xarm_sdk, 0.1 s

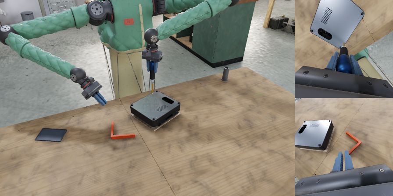R 610 -375 150, 56 47 -68, 64 -77 0, 7. L 546 -49 251, -1 0 -100, -77 -64 0, 35. Camera 1693 -548 913, -76 31 -57, 39 92 -2
right.set_servo_cartesian([610.3, -374.8, 149.7, -179.6, -47.2, 39.3])
right.set_gripper_position(56)
left.set_servo_cartesian([545.5, -48.6, 250.9, 179.7, 0.3, -50.2])
left.set_gripper_position(268)

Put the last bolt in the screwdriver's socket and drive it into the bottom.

right.set_servo_cartesian([610.1, -374.7, 149.9, -179.6, -47.3, 39.3])
right.set_gripper_position(67)
left.set_servo_cartesian([545.7, -48.7, 250.5, 179.7, 0.3, -50.2])
left.set_gripper_position(0)
